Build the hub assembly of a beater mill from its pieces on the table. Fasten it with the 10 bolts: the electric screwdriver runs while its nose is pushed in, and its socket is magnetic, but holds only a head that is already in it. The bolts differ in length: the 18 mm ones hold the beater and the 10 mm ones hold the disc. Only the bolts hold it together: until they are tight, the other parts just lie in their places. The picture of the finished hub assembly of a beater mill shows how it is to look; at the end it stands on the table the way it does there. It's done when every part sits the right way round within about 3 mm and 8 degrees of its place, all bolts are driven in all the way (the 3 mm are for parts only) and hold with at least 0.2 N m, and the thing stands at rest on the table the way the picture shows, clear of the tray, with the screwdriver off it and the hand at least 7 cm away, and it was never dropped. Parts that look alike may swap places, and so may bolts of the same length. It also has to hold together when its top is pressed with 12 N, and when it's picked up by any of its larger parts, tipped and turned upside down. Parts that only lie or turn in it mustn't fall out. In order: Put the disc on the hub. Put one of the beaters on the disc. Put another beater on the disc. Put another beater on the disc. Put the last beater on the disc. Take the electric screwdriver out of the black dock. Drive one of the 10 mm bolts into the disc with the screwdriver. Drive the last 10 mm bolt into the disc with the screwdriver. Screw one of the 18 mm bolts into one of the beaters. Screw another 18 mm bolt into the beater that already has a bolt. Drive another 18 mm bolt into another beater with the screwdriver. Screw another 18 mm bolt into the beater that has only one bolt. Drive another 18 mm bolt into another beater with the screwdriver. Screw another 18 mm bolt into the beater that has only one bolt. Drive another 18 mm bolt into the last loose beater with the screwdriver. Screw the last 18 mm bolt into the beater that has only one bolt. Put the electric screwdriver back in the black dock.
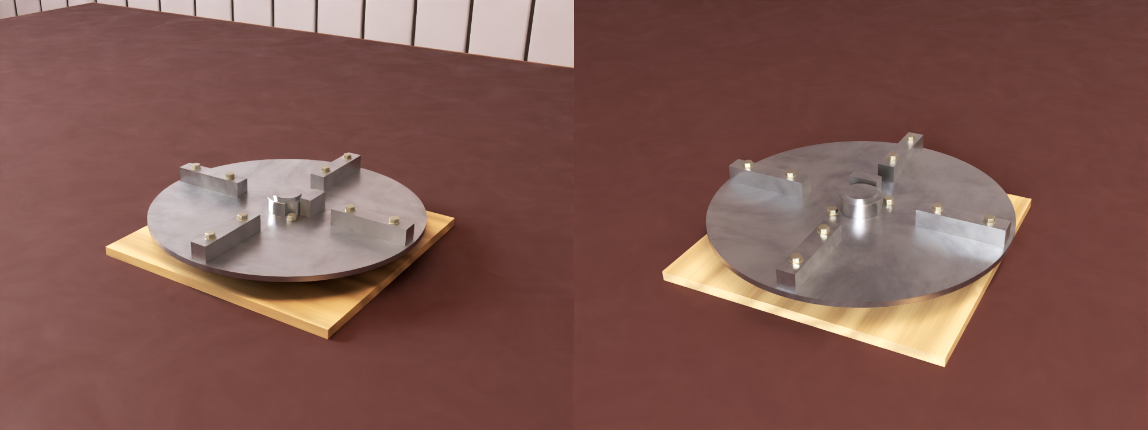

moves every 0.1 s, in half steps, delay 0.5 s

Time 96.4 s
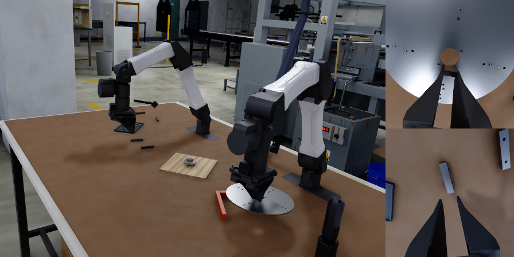C519 R445626599500600500537500407022 L545617458489599492573503432017

L428470593506488506500
L431470595506486506500
L436472599506486506500
L442472605508486506500
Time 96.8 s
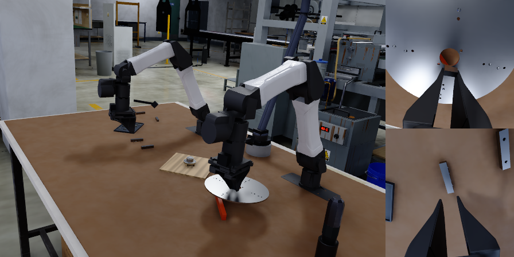C519 R445626599500600500537500407022 L531617472488599494578506438017

L445470611510488507500
L449468616510488507500
L453464618511488508500
R500506504 L456462617511488508500
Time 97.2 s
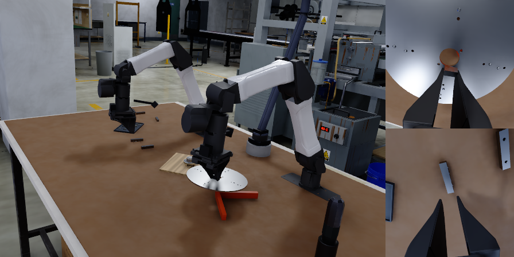C519 R445626599500600500537500407022 L519617487487599495583509445017

L458462616513488509500
L460464617513488509500
L465464617513488509500
L469462617513488509500
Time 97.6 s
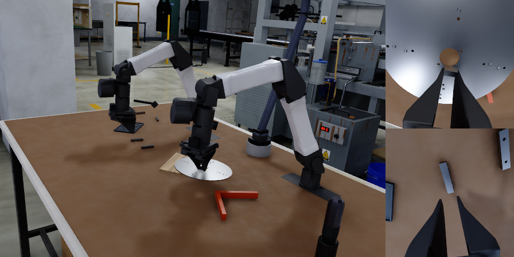C519 R445626599500600500537500407022 L511617505486599497587511452017

L473462615516490508500
L480474605514490508500
L485484592514492508500
L487486568
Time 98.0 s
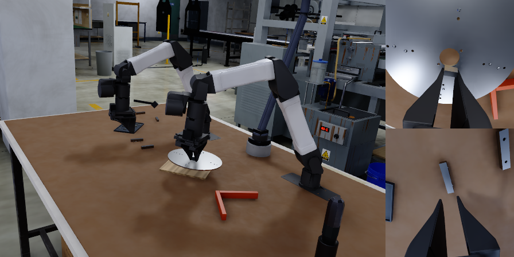C519 R445626599500600500537500407022 L506617522485599499590513459017

L489486546511498508500
hold
hold
hold
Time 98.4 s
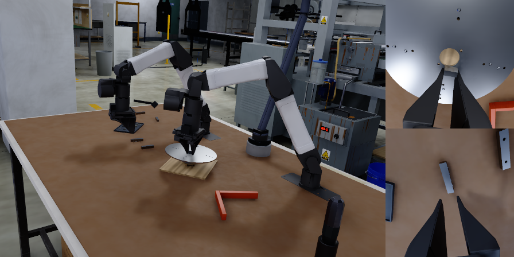C519 R445626599500600500537500407022 L504618538486599501593513465017

hold
hold
hold
hold
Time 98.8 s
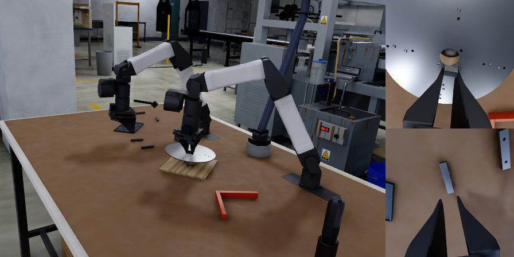C519 R445626599500600500539500408022 L504620542486599502593514466017

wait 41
L489474517
L487480516513500509500
L487484516518500509500
L487486520519502510500
L487484520
L487482520518502509500
L487480520
hold
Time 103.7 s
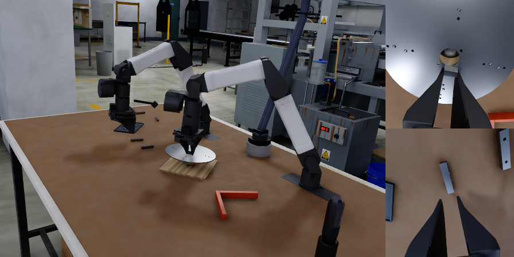C519 R445626599500600500536500407022 L504621541486599502593514466017

hold
hold
hold
hold
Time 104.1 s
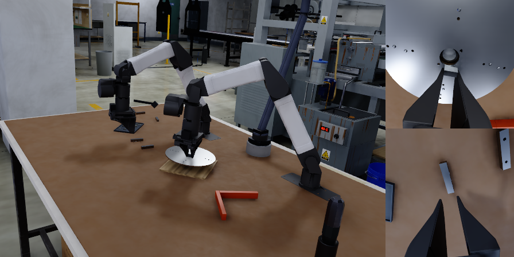C519 R445626599500600500536500407022 L504624542486599505593515466017

hold
hold
hold
hold
hold
hold
hold
L485468519
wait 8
L485470519516500508500
L485472519
L485476519516500508500
L487478520
L481472524515500510500
L470462527515500515500
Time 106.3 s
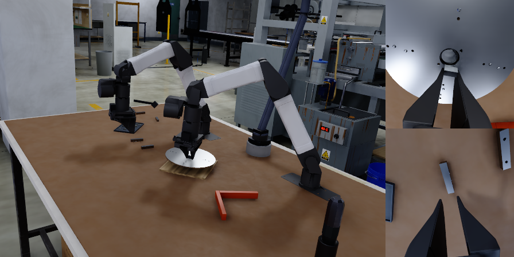C519 R445626600500600500537500407022 L504625542486599505593514466017

L465456527512500516500
L462454525
L463454523509498514500
L465458522508498511500
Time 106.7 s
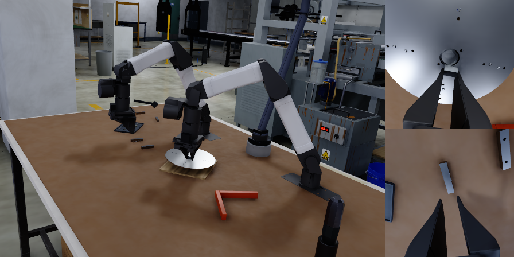C519 R445626600500600500537500407022 L504626542487599506593515466017

L471460521507500508500
L475462521509500505500
L482468520510500503500
L491478518510500503500
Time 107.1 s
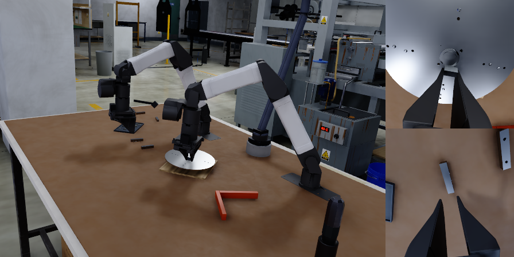C519 R445626600500600500537500407022 L504627542488599505593513466017

L493484517
L492482519
L496488516509500505500
L496492512507500504500
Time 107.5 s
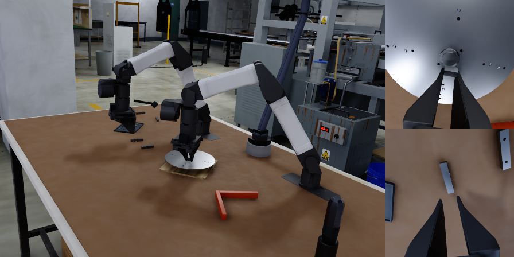C519 R445626600500600500537500407022 L504627542493600503594508466017

L500498509506500501500
L501504507504500500500
L503506506
L503506506503500499500
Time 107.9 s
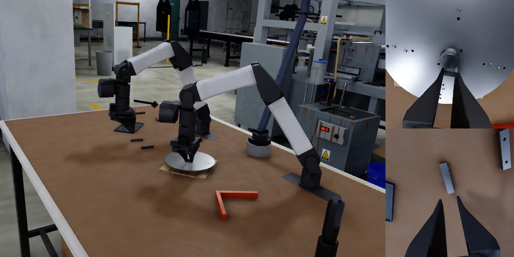C519 R445626600500600500537500407022 L504628542494600503594507466017

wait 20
L503510504
L506512501500500496515
L507514504500500496510
hold
L496514503
hold
hold
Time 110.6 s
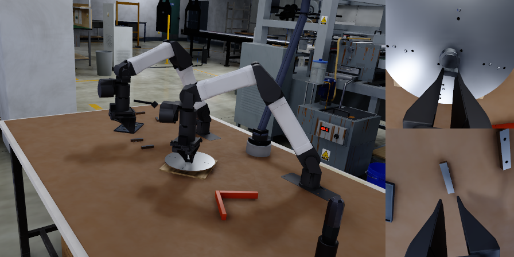C519 R445626600500600500537500407022 L505629542495600503594505466028

hold
hold
hold
hold
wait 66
